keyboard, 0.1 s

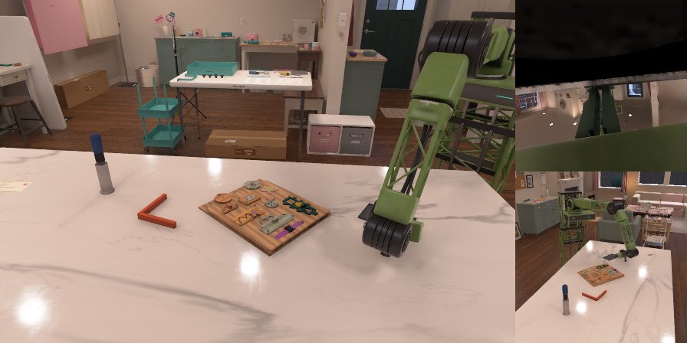R 437 578 800, 56 40 72, -82 14 56, 6. Base. Camera 593, 0 45 89, 100 0 0

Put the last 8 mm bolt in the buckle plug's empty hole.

> a1 r8 w1 x6
